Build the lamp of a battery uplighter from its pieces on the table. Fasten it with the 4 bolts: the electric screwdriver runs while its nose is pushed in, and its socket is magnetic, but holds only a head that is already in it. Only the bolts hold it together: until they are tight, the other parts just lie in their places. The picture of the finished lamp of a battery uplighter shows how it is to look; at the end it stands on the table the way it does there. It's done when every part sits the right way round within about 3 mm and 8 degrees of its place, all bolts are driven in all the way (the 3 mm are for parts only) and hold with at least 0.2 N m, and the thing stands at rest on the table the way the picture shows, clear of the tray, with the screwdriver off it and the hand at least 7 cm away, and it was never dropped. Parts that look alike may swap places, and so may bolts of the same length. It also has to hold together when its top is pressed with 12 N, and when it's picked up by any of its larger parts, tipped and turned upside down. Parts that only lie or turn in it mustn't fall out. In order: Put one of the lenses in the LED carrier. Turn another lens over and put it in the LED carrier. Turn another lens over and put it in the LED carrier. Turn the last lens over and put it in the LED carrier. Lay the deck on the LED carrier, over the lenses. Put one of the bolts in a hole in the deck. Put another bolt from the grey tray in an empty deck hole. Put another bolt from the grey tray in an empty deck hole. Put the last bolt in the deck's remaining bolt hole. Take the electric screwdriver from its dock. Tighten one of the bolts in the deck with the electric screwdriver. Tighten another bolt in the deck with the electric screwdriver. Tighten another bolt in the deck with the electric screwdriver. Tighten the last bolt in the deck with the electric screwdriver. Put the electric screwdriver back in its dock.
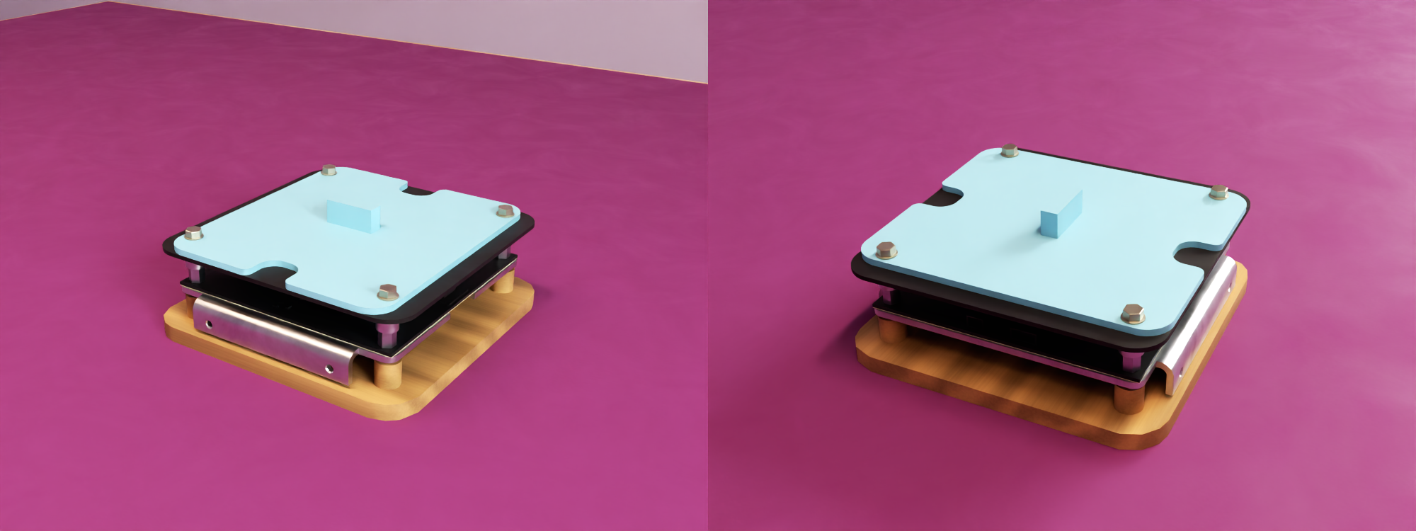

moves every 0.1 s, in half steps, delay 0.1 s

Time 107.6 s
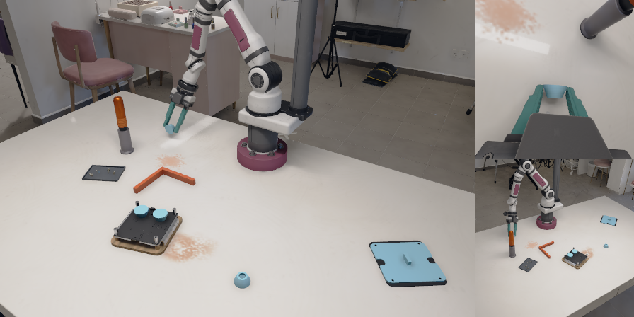C532 R437664554460589479416473547037

R506502468465510506500
R506502468465512506500
R507502470465512506500
R507504470464510504500
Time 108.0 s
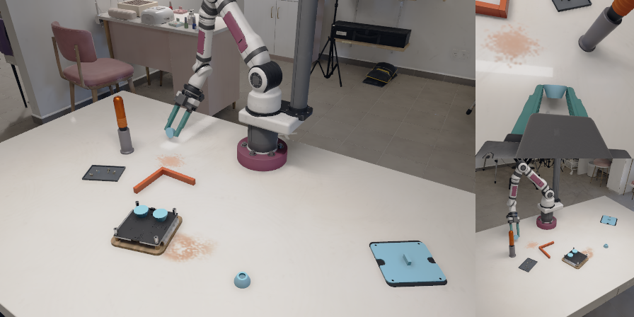C532 R438664547453579460421483559037

R507510470466508502500
R507516470470508501500
R504524479478506500500
R502526489488502500500
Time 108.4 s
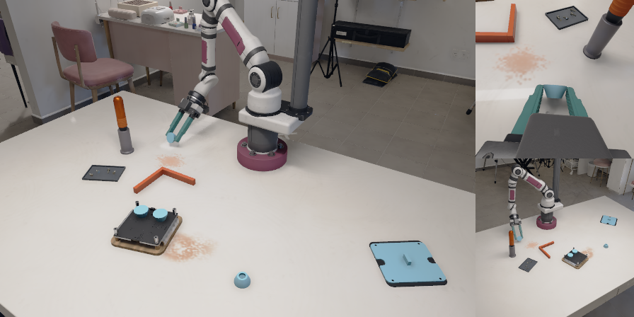C532 R440666541449567446426497567037

R499518496496500499500
hold
R500500500500500500500
hold
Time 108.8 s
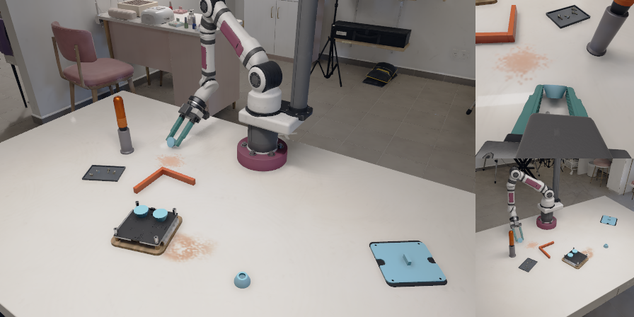C532 R440670540449565444426500567037

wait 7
R502502500
R502504502
R500506502
hold
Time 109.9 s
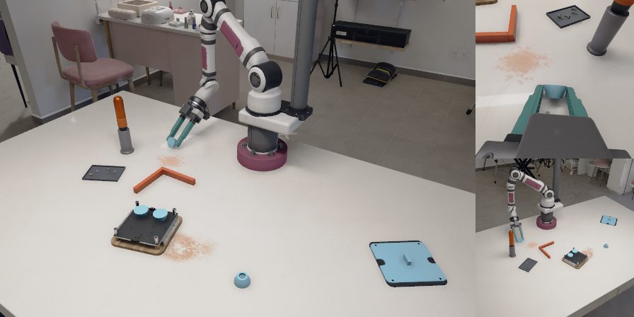C532 R440670540449564443426500567037

R500502500
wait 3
R500502500500500500514
R500502500500500500511
hold
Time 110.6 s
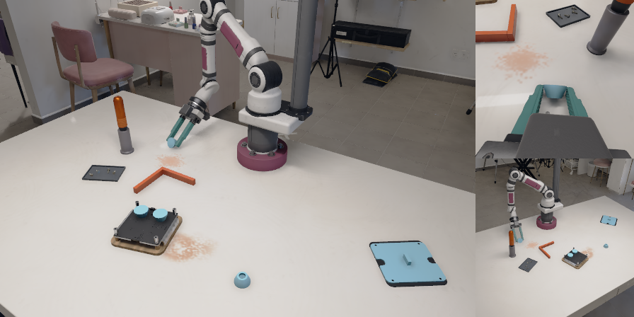C532 R440670541448564443426500567037

hold
hold
hold
hold
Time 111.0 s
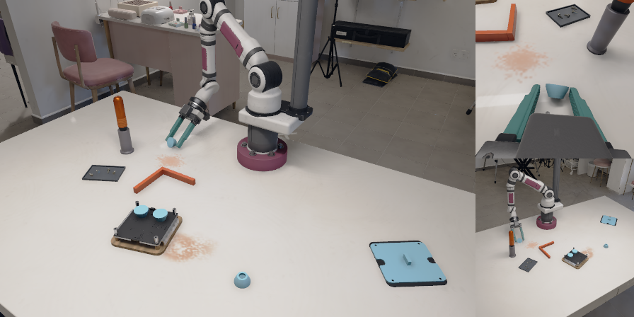C532 R440671541449564443426500567048

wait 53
R500488500
R500470500
R498458502506500499500
R497452505514502498500
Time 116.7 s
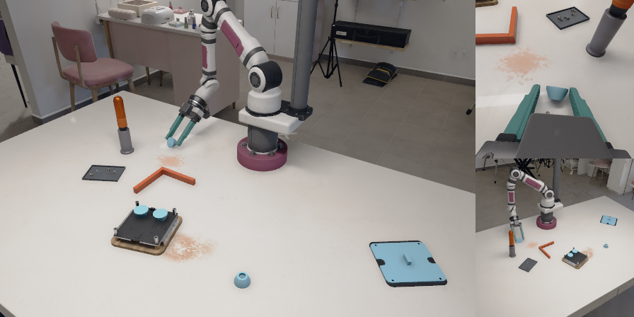C532 R440668541449564443426500567048

R495458507522502498506
R492472510530502497500
R490486512533502494500
R492490514533500494500
